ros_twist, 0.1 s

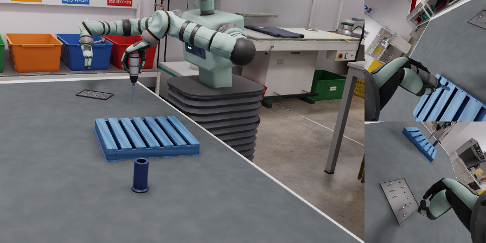R 535 -230 111, 0 0 -100, 30 95 0, 0, tips 15 31 91, 15 48 92, 5 36 62. L 503 247 229, 0 1 -100, -90 43 0, 26, tips 12 -18 105, 20 -56 105, 5 -56 105. Base. Camera 1025 1567 567, -46 -82 -35, -88 46 9

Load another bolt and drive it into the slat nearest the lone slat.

right_twist: {linear: {x: 0.023, y: 0.022, z: -0.098}, angular: {x: 0.00, y: 0.00, z: 0.69}}
right_gripper: {position: 0.000}
right_thumb: {thumb_x: 0.000, thumb_y: 0.000, thumb_z: 0.000}
right_index: {index_x: 0.000, index_y: 0.000, index_z: 0.000}
right_middle: {middle_x: 0.000, middle_y: 0.000, middle_z: 0.000}
left_twist: {linear: {x: 0.000, y: 0.000, z: 0.000}, angular: {x: 0.00, y: 0.00, z: 0.00}}
left_gripper: {position: 0.011}
left_thumb: {thumb_x: 0.000, thumb_y: 0.000, thumb_z: 0.000}
left_index: {index_x: 0.000, index_y: 0.000, index_z: 0.000}
left_middle: {middle_x: 0.000, middle_y: 0.000, middle_z: 0.000}
cmd_vel: {linear: {x: 0.000, y: 0.000}, angular: {z: 0.00}}
